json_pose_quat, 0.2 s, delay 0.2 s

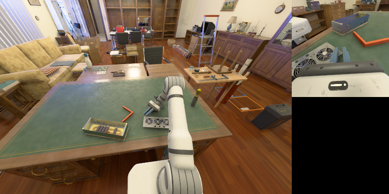R 530 75 47, -53 79 -30, 83 56 2, 14. Base. Camera 8 140 709, 74 -9 -66, -12 -99 0
{"arm": {"position": [0.530, 0.075, 0.047], "rotation": [0.517, -0.374, -0.716, -0.283], "gripper": 0.014}, "base": [0.000, 0.000, 0.000]}

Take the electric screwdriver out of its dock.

{"arm": {"position": [0.544, 0.018, 0.099], "rotation": [0.442, -0.363, -0.769, -0.286], "gripper": 0.054}}
